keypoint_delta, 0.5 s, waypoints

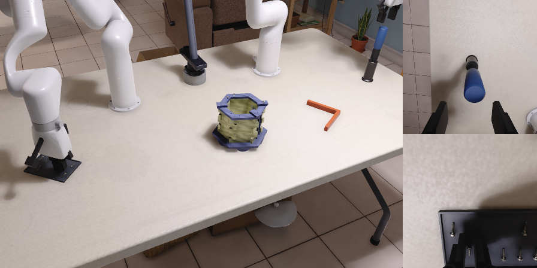R -440 778 848, -1 100 0, -94 0 34, 11. L 733 528 1437, 0 100 0, -86 0 -51, 56. Camera 1572, 0 62 79, 100 0 0

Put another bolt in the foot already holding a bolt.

R501508500
